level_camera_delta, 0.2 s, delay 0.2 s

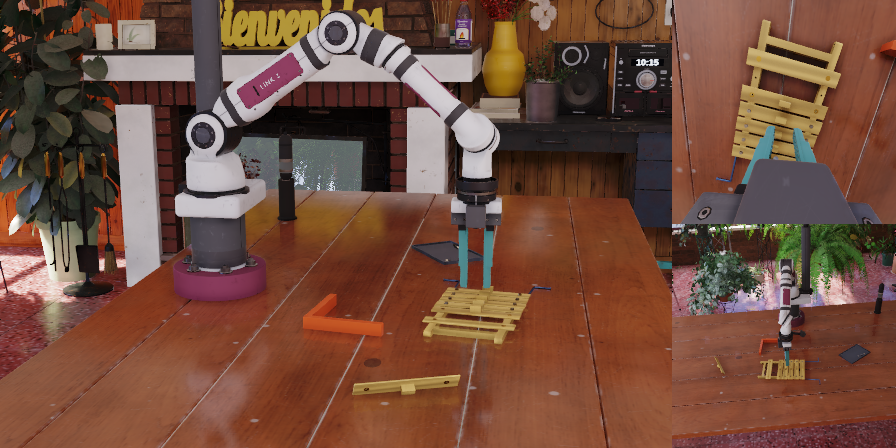R 228 457 1530, 0 100 -1, -99 1 17, 26. Camera 514, 0 23 97, 100 1 0

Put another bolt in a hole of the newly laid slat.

R507495591500434500492
